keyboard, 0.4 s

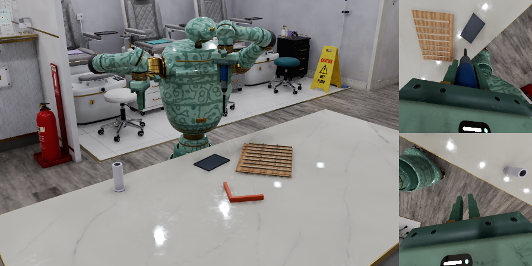R -253 534 1627, 0 100 1, -23 1 -97, 13. L 108 439 1702, -1 100 -1, -93 0 37, 34. Base. Camera 816, 0 38 93, 100 0 0

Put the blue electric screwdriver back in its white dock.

L> a39 r27 s23 e2 x34
